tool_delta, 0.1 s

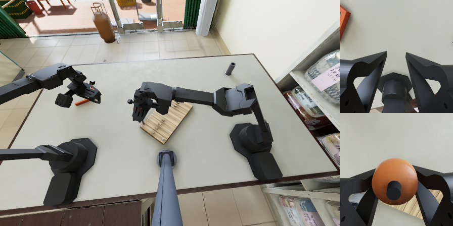R -151 514 291, -32 95 5, 15 0 99, 38. L -385 502 360, 0 100 1, 92 1 -39, 34. Head -6 60. Camera 652, 0 87 50, 100 0 0

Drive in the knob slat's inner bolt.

R499500500500501500495 L500500500500500500499
